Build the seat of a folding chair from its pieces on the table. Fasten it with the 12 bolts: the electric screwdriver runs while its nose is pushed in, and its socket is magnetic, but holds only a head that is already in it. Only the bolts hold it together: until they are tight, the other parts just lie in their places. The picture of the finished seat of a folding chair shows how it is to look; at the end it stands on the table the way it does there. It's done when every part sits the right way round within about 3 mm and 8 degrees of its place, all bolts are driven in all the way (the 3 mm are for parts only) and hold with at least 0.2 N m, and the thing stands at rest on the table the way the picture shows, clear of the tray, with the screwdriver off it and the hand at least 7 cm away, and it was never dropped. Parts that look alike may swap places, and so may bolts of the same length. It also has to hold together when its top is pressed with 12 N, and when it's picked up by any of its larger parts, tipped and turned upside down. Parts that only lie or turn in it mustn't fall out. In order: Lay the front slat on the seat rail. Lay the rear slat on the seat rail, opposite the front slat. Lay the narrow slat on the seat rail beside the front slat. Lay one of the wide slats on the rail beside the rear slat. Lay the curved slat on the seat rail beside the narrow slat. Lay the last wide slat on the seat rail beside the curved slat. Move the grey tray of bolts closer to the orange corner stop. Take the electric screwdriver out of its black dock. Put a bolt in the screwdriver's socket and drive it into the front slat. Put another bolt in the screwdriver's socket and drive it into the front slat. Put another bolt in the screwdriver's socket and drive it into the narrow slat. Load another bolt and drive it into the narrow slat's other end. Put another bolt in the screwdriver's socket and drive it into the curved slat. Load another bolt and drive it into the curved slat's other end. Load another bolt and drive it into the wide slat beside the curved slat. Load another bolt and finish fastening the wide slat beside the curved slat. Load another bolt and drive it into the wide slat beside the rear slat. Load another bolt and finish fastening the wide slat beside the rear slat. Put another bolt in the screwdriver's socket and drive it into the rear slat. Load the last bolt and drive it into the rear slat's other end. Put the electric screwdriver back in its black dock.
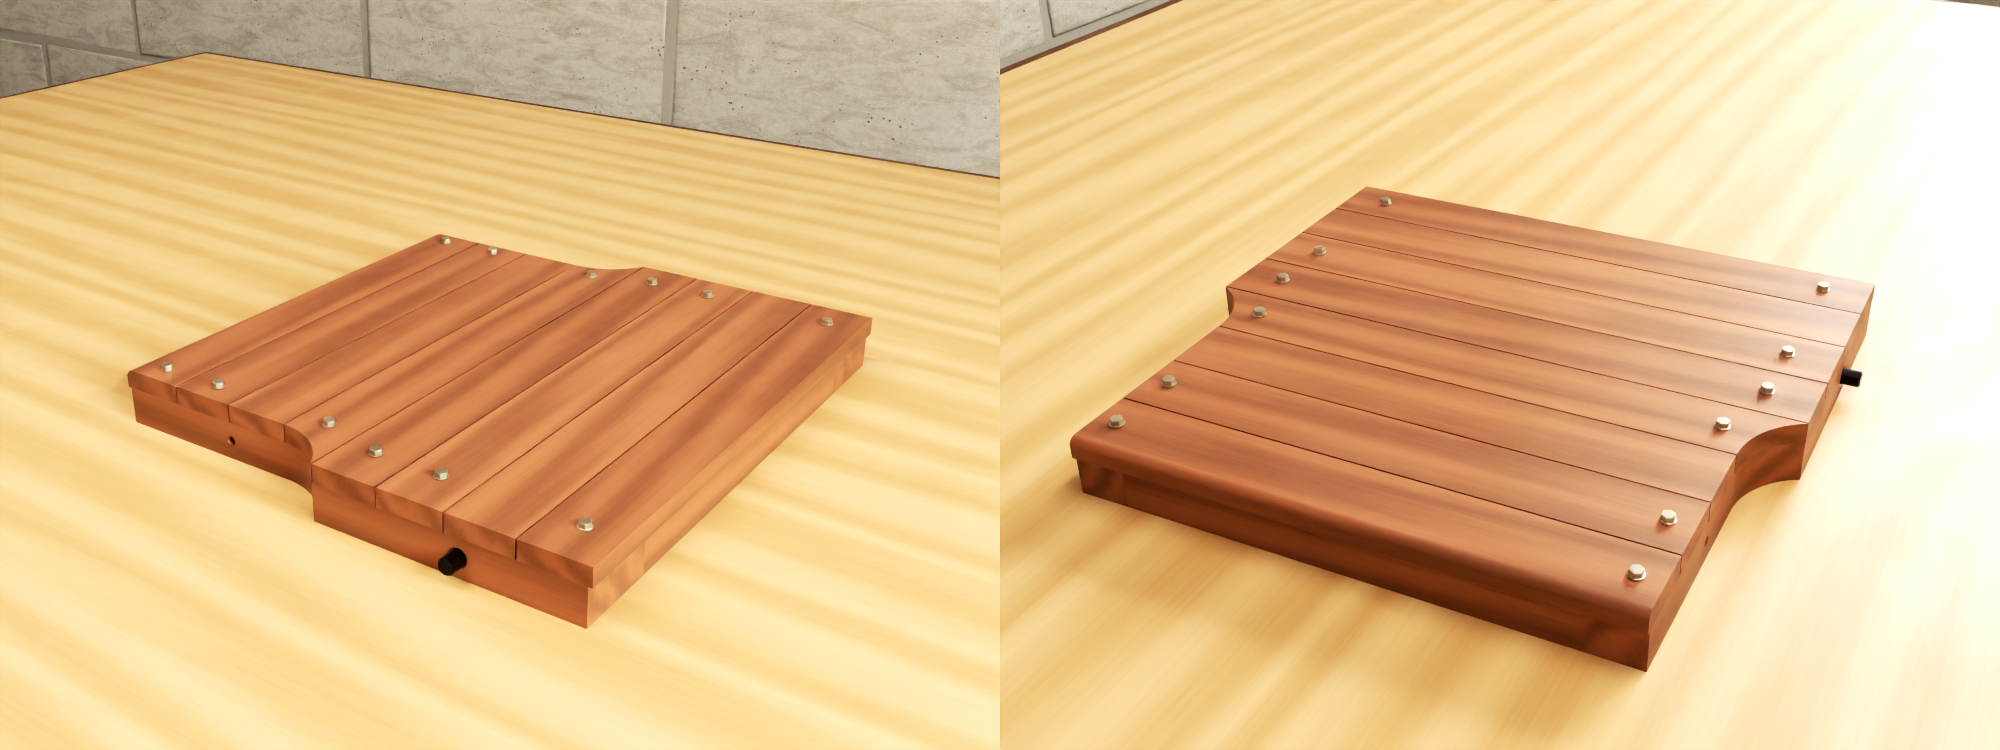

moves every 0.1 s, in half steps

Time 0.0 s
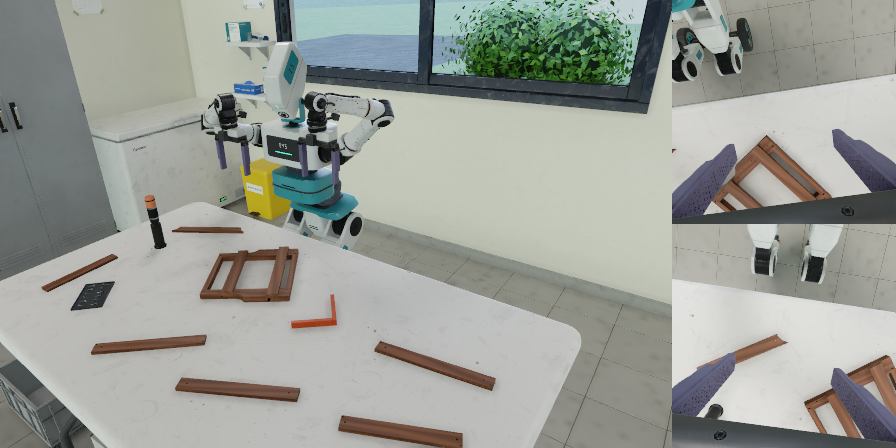C526 R391658688500600499579500439128e359624747 L476652641499600500579501439128e532606685

hold
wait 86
B505500500
B518500500
B534500500
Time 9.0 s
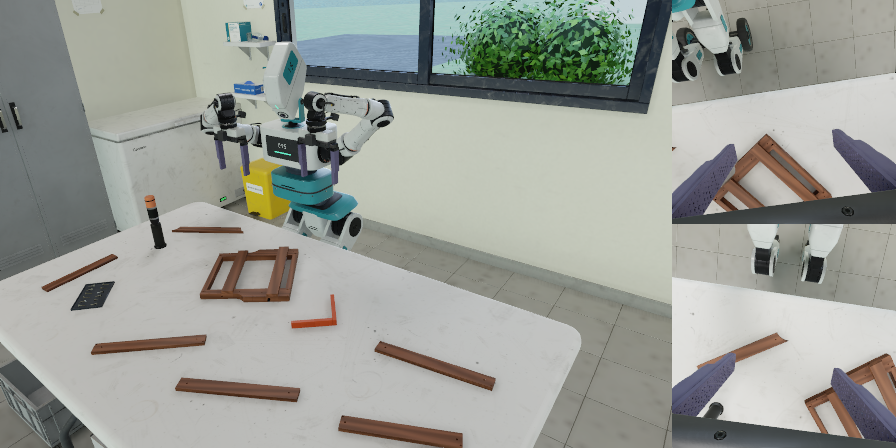C526 R390658686499600499579500439128e357624745 L474652639498600500579501439128e531606683

B546500500
B550500500
B547500500
B536500500
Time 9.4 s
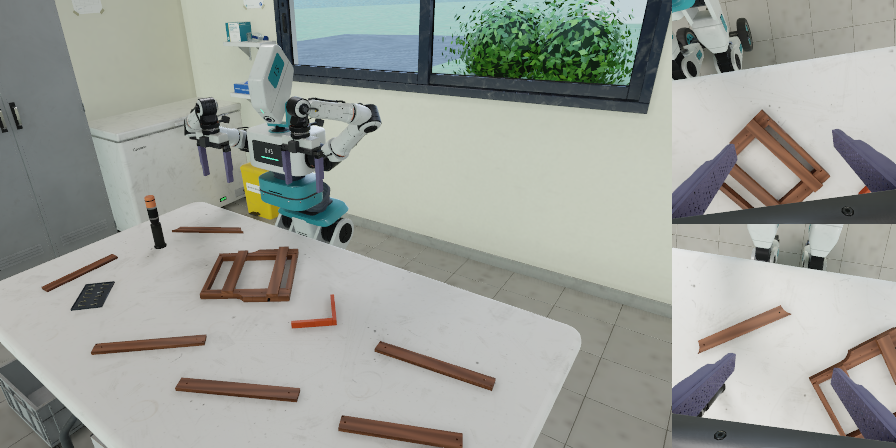C526 R377658669500600499579500439128e345624729 L461652622499600501579501439128e518606667

B520500500
L504498504 B505500503
R510496499500498500500 L514498507500498500500 B498500513
R521498489500494500500 L530498506500494500500 B498500527
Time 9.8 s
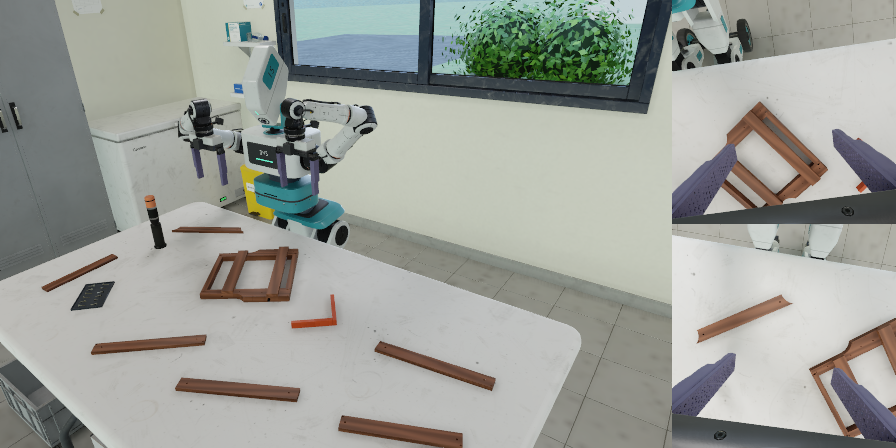C526 R376658664500600499580499441128e343624723 L461652619499600501580501440128e517607664

R533502480500490502500 L546500506500490502500 B500500542
R539502476500488502500 L554502511500488500500 B500500554
R539500480498490500500 L553500517500490500500 B500500562
R533498488498492500500 L545500518500490500500 B500500568
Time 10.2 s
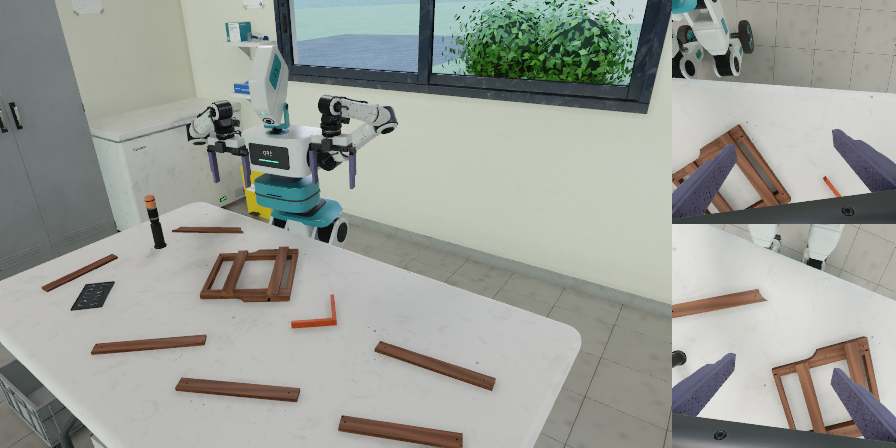C526 R399658653500600499592500461128e357623706 L492652628498600500592502460128e538612681

R524498491500492500500 L531500516 B501500572
R518500495500494500500 L521500511500496498500 B501500572
B500500569
R496500500 L496498500 B500500563
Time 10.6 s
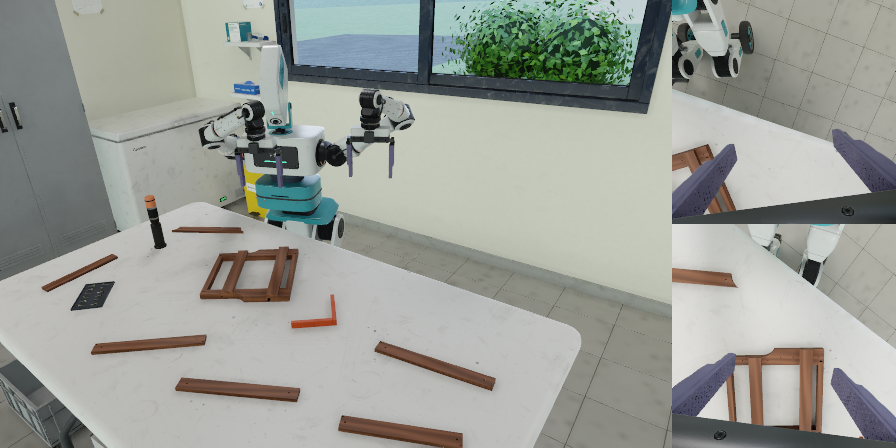C526 R426658646500600500599500485128e374623690 L523652646498600499599502485128e555615707

R486500501498504500500 L487498489500502500500 B500500554
R476500501500506500500 L477500479500506500500 B500500543
R468500500500508500500 L467500472502510498500 B500500529
R460500502500512498500 L460500466500510498500 B500500515
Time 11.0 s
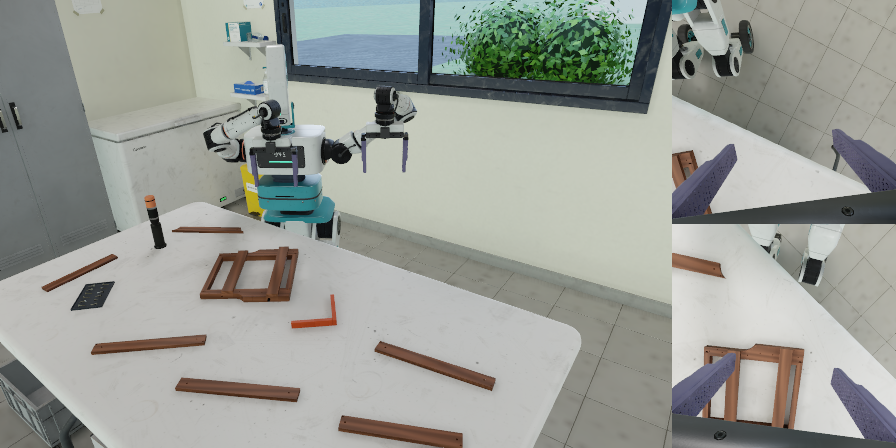C526 R437658646500600499600500495128e379623682 L533652654499600500600501494128e557611720

R454500502500512498500 L456500462500512500500
R458500502500510500500 L462500466500510500500
R472500501500506500500e474496503 L473500477500508500500
R486500501502504500500 L487500489
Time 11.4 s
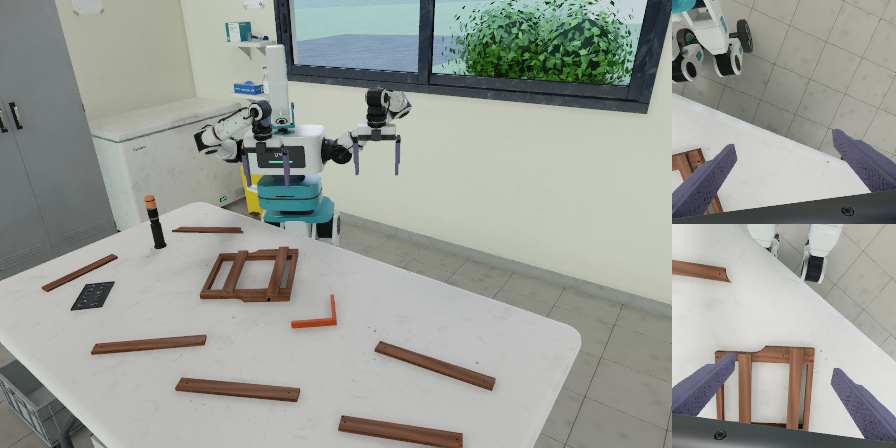C526 R429658646500600499599499488128e371624681 L526652648499600501599501487128e551606715

hold
hold
hold
hold
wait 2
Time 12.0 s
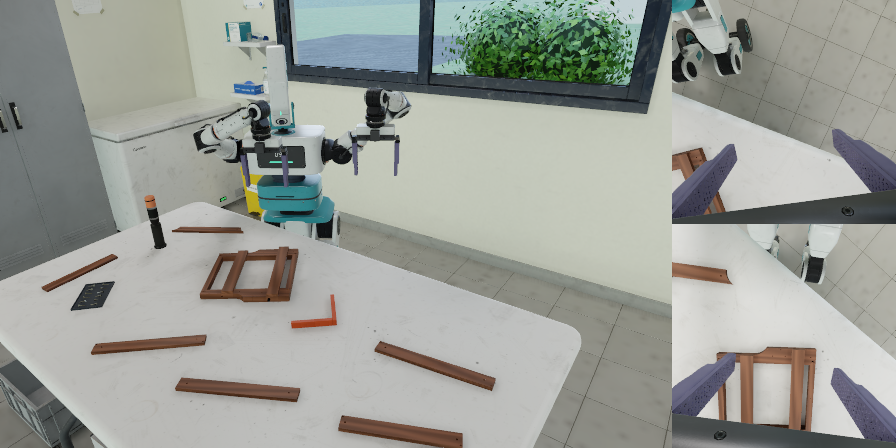C526 R428658646500600499599500487128e371624681 L525652648499600500599501487128e551606715

hold
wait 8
R494498494500500498500
R487494487498502496460e484492505
R473490475496502492460e469482510
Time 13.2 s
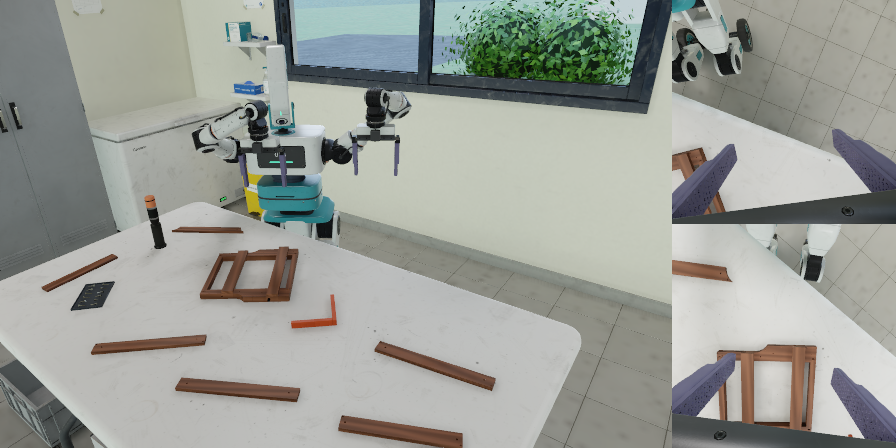C526 R426657644502600499599497487128e369623682 L525652648499600500599501487128e551606715

R464484462497502488460e461478516
R449482449495506482500e451482517
R433482440493508480460
R423486436491508482469
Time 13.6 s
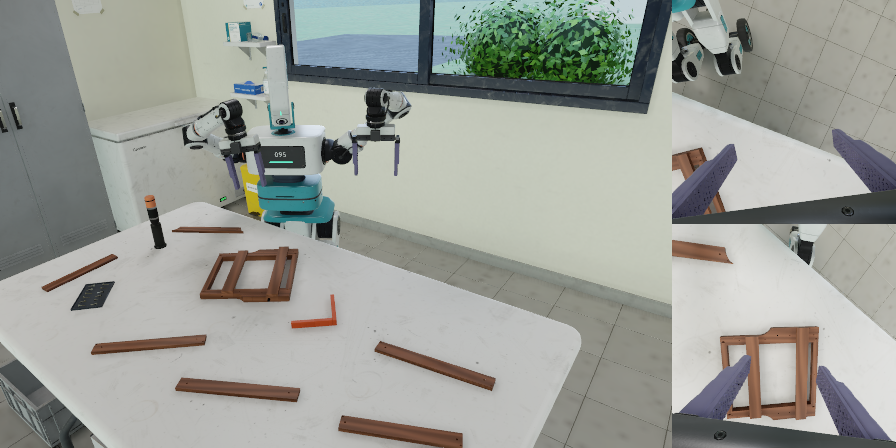C526 R414654632516599494597483483085e359620685 L525652648499600500599501487128e551606715

R421490436489508483500
R417496442489510485500
R413502445489510487500e445514515
R408510451488512491500
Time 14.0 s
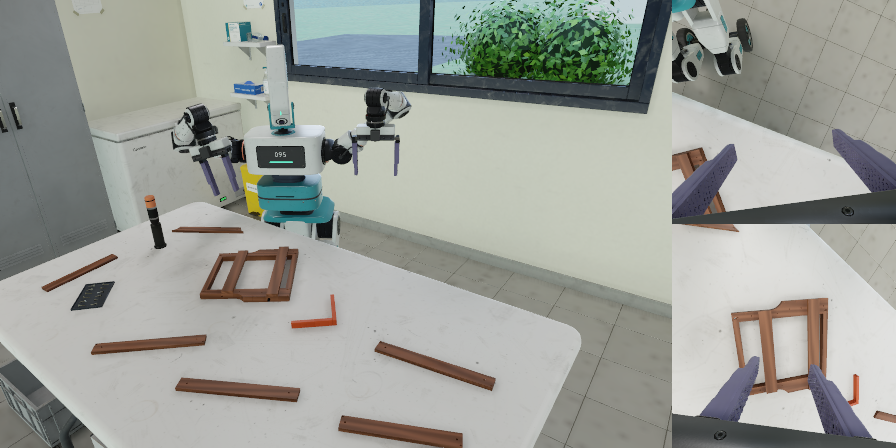C526 R395653620525596485593472478066e347624687 L525652648499600500599501487128e551606715

R404512457488512493500
R404520463490512495500
R402526467490512497500
R401532473490514501500
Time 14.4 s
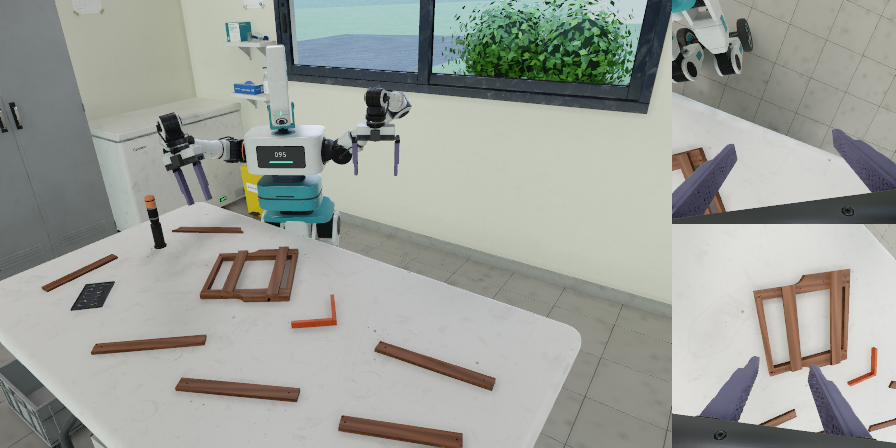C526 R374658612527593475590467472066e336629691 L525652648499600500599501487128e551606715

R401534479490514501500e446522529
R401538485492512504500
R400542491492512506500
R402544497492512506500
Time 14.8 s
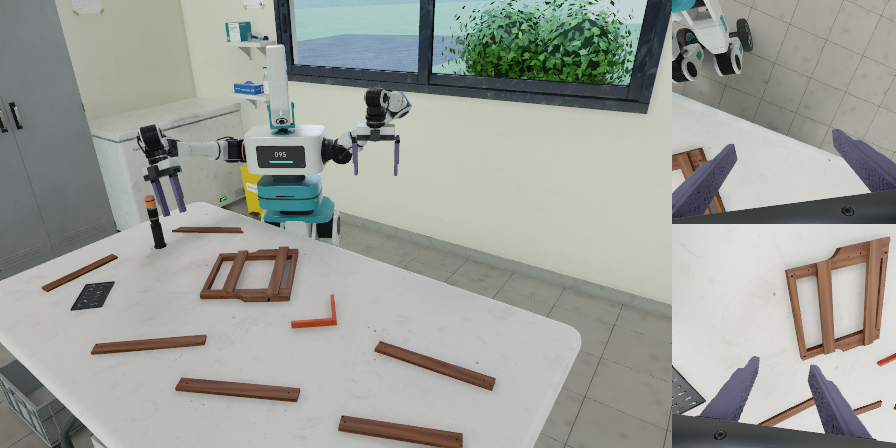C526 R352667609521592467588467466066e325635697 L525652648499600500599501487128e551606715

R400540501492512508500
R400540503493512510500
R400544505495512510500
R401544509495510512500
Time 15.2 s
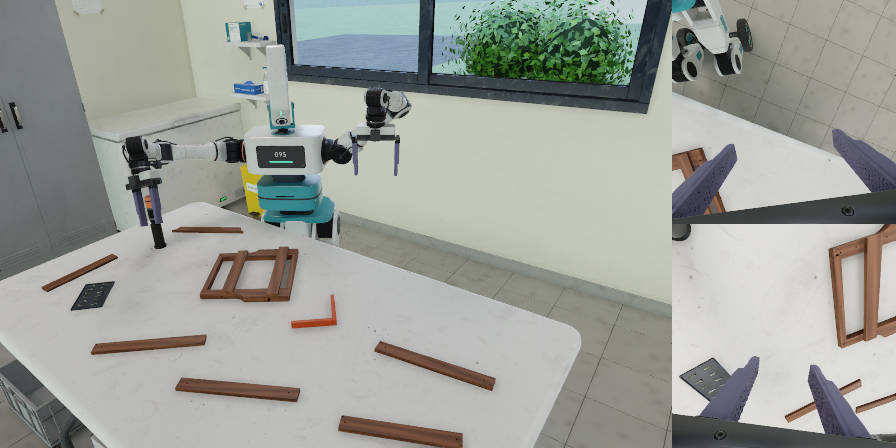C526 R330676610512591461587471459066e316641704 L525652648499600500599501487128e551606715

R401542517495510512500
R401540521495510514500
R401540523495510514500
R400542527497510516500e474514545
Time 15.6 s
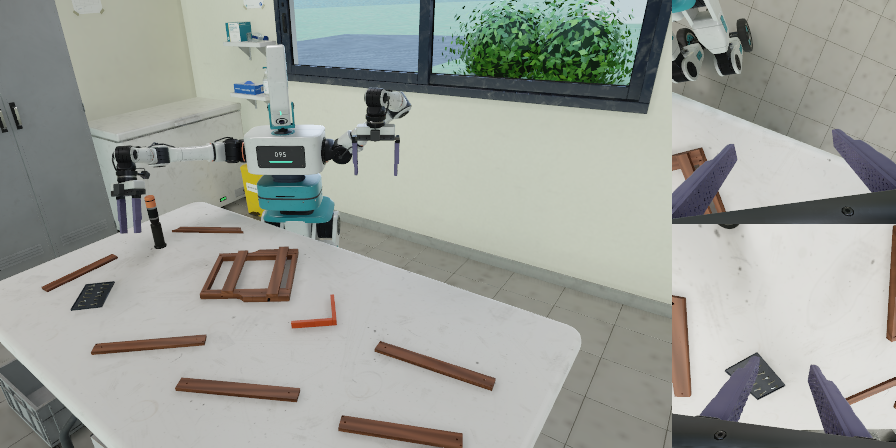C526 R309685615500591458586478454066e309647713 L525652648499600500599501487128e551606715

R400542531497510516500
R402540535497510518500
R404542541499508518500
R406540545499508518500
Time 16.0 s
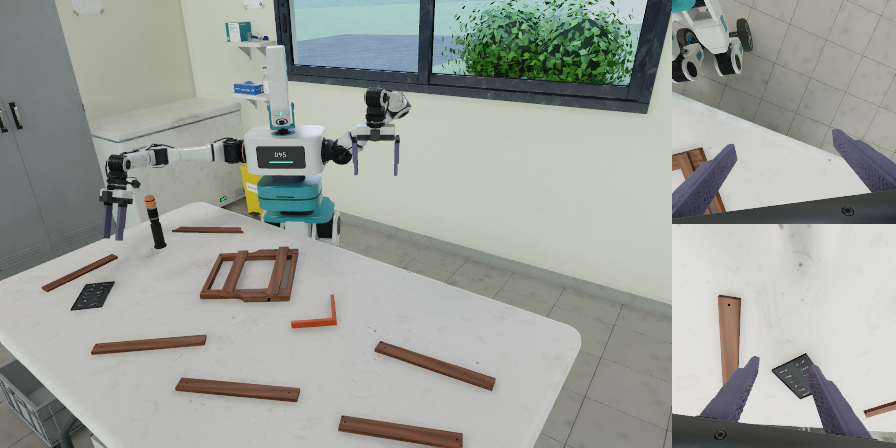C526 R287694623486589457585489449066e304650723 L525652648499600500599501487128e551607715

R410538545501508518500
R422532540501508516500
R434526533499506514500e490502532
R453520524499504510500
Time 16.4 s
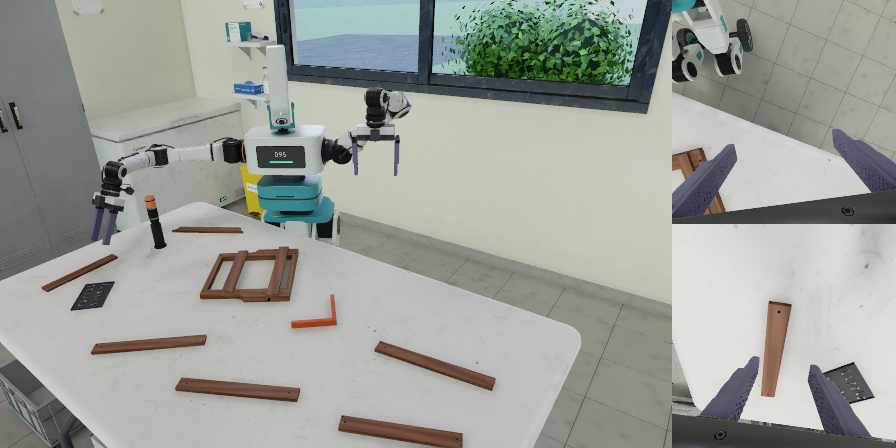C526 R271701631473587458583498444066e301653732 L525652648499600500599501487128e551606715

R471510513500502506500
R486506505
hold
hold
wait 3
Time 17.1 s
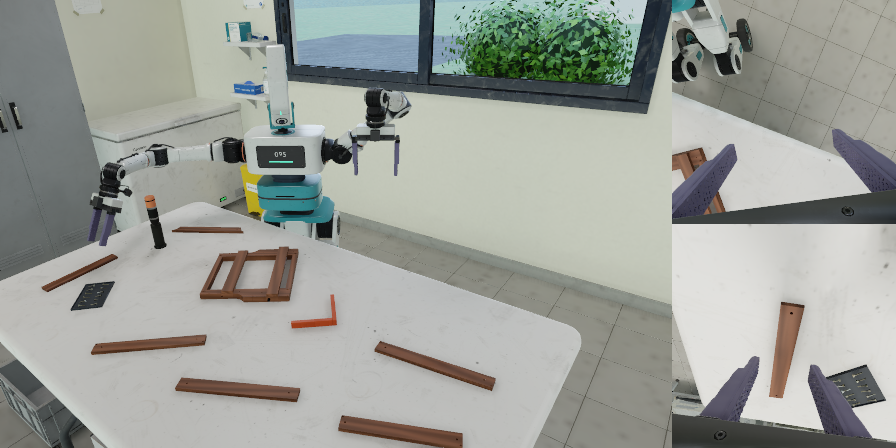C526 R268702632472586458583500444066e300653733 L525652648499600500599501487128e551606715

hold
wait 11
R498504500
R496512496
R495524490500500500492
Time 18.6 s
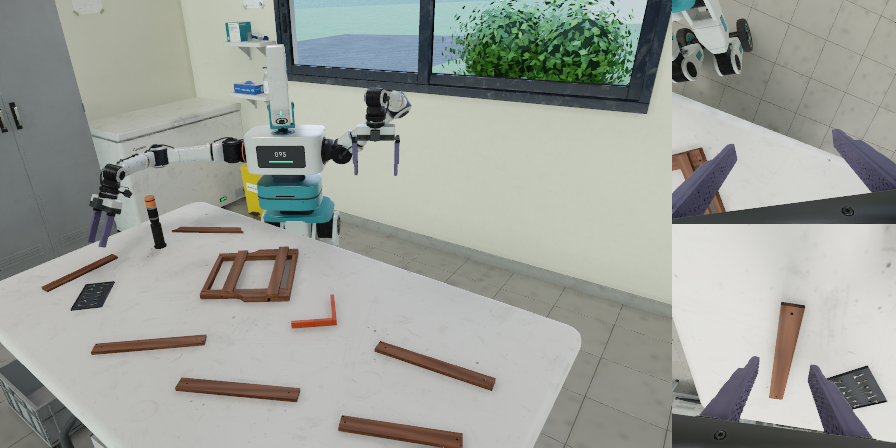C526 R267704631472586458583500444066e301653733 L525652648499600500599501487128e551606715

R491540483
R489550479
R485554477502500500500
R485550477
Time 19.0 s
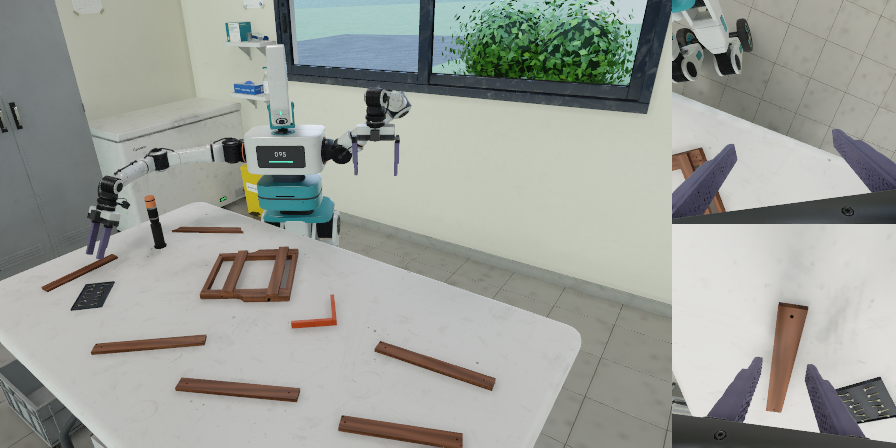C526 R265715627472587459583500444058e302656728 L525652648499600500599501487128e551606715

R487542481
R489530485
R493520490
R496512494
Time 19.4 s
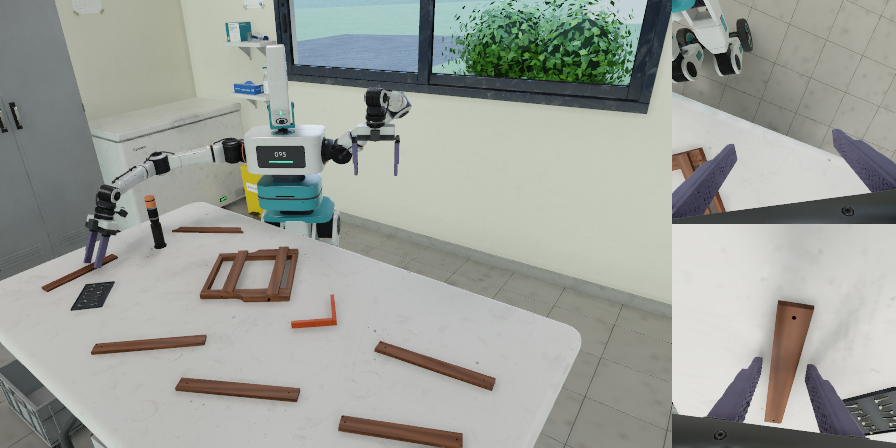C526 R263721624472587459583500444058e304658723 L525652648499600500599501487128e551606715

hold
hold
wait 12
R500500500500500500462
hold
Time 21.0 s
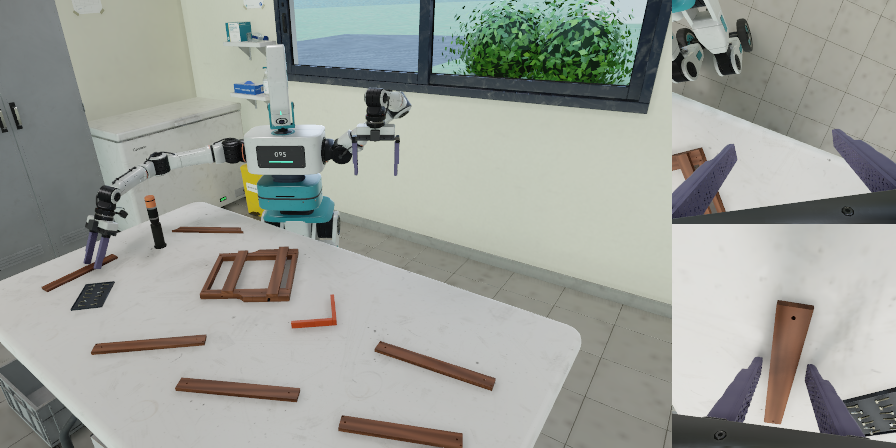C526 R263721624472587459583500444058e304658723 L525652648499600500599501487128e551606715

hold
hold
hold
hold
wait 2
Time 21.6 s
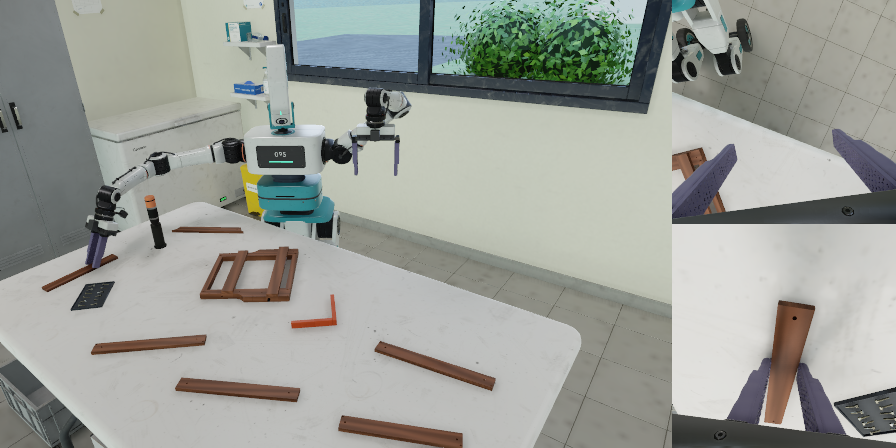C526 R263721624472587459583500444035e304658723 L525652648499600500599501487128e551606715

R500496500
R500488500
R500466500
R500438502
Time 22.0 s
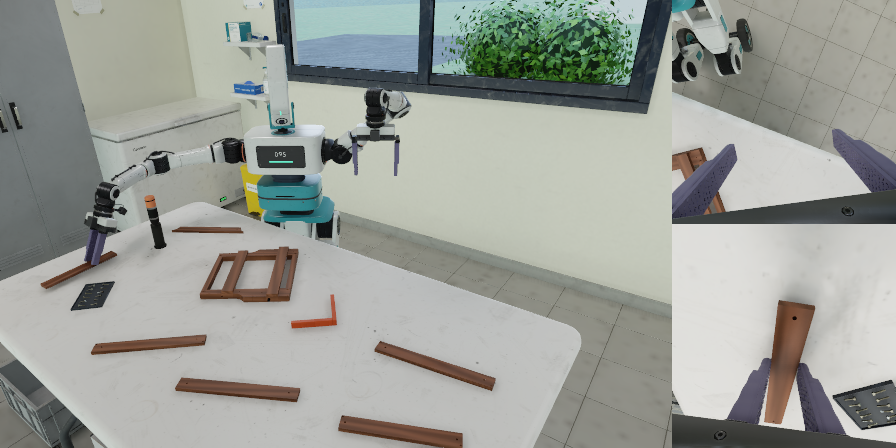C526 R263716624472587459583500444035e304657723 L525652648499600500599501487128e551606715

R500414500
R500402500e502464496
R500412502 Le498502500
R500434502e504476494
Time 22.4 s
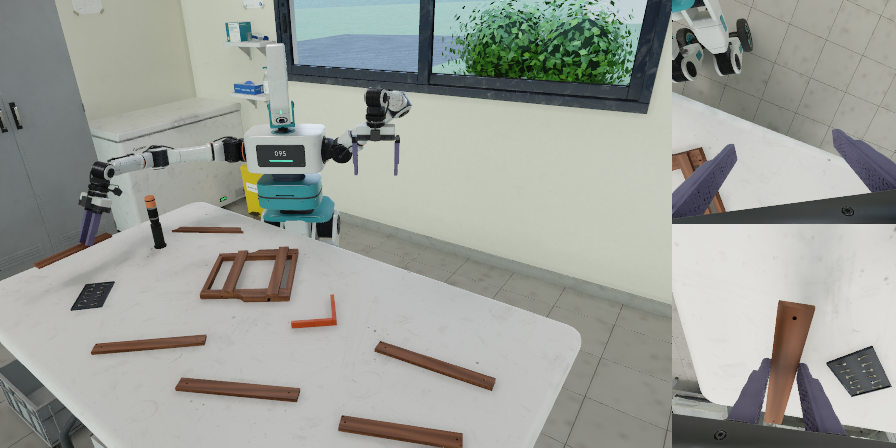C526 R263697624472587459583500444035e304652722 L525652648499600500599501487128e552606715

R500464500
R500480498
hold
hold
hold
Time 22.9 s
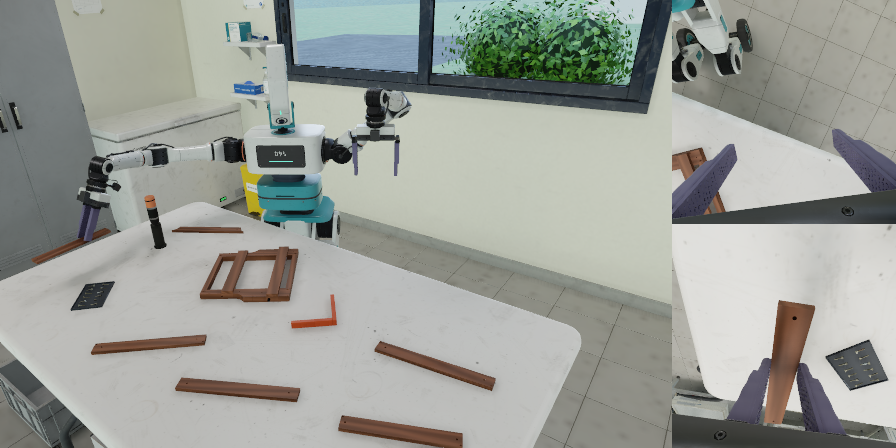C526 R263693624472587459583500444035e305649722 L525652648499600500599501487128e551606715

hold
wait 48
R506500498500498500500 L494502502500502500500
R516500493500492500500 L484506503500504502500
R533500484504486500500 L468512504500510506460
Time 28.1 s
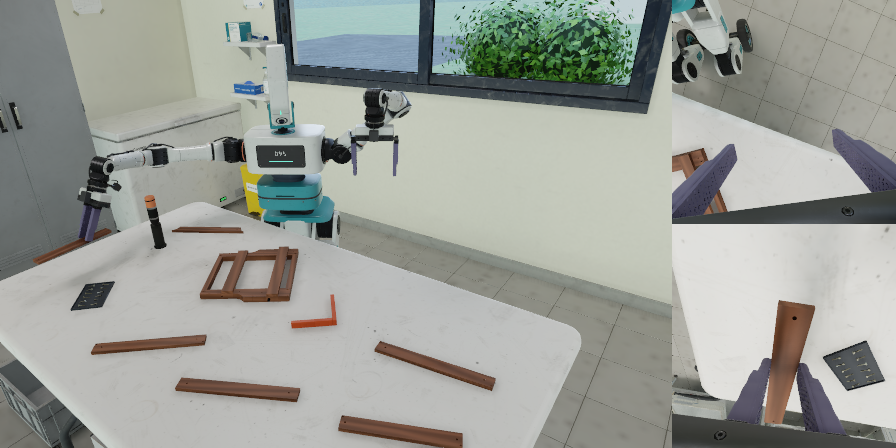C526 R264693623473587458584500446035e305649722 L523653648498600500599502486128e552606715

R553502477506478500500 L449522509500516508460
R574504470506472498500 L431530512497522510460
R588506467508464498500 L415532516497526514500
R600504463510460499500e518492469 L403534517497530518460
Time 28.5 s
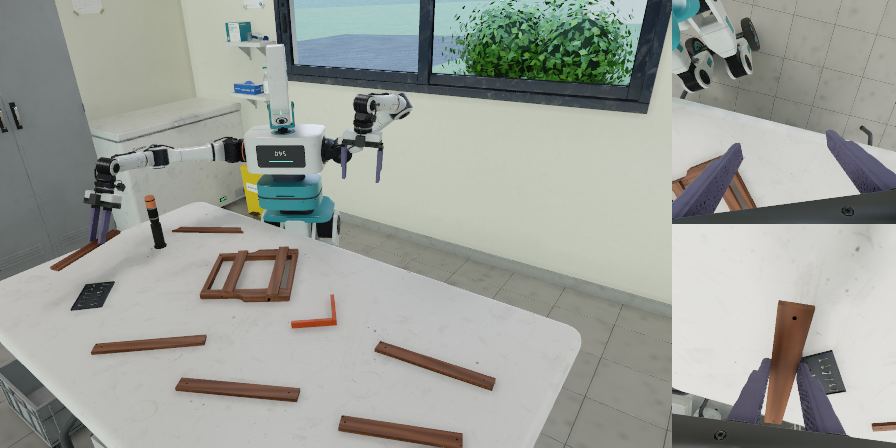C526 R279694617482589458594502465035e307649717 L509658651491600499595508470101e552607714

R604500463510458499500 L399536517495532518465
R606496467508456498500 L397536519495532518500
R608494472508456498500 L397534521493530518500
R607494478508456498500 L397536523493530518500
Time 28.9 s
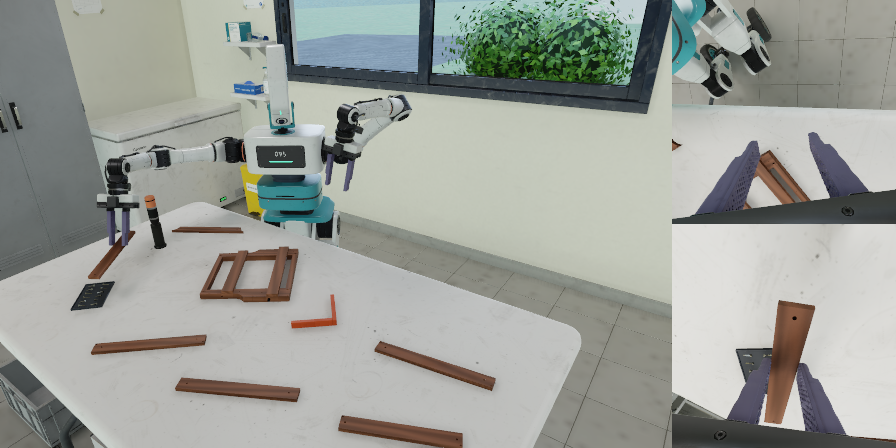C526 R302694610496592461600503497035e311648709 L487666655479598499584517449066e551608710

R609492482508456500500e526490467 L395538523491530518500
R609494488508454500500 L393536522491530518500
R610492494508454498500 L393534522489530517500
R610492498508454496500 L403530519489528515500
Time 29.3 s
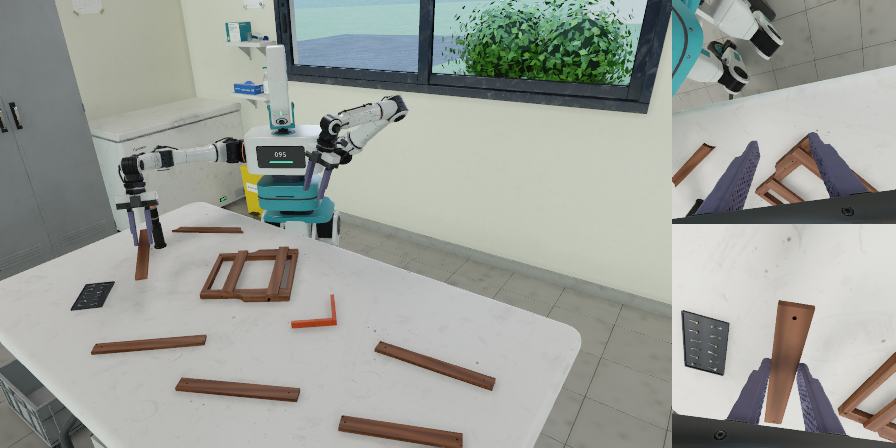C526 R327692607509594468595502532035e317647702 L464674660468595499568522430066e546607704

R610494504506452498500e530492470 L419526514491524514500e484510461
R612496510506452498500 L441520509493518512500
R613496514506452498500 L462516506495512510500e495514476
R613500520508450496500 L476508505
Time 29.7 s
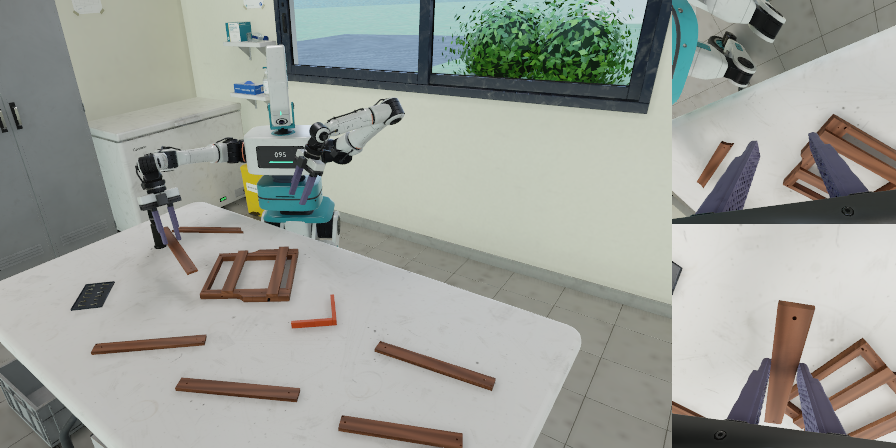C526 R351691609520596478577499564035e324645695 L451679662461592499556523420066e543608697

R613502526508450496500
R610502532506450496500
R606502538506450496500e533498476
R602504539506448496500
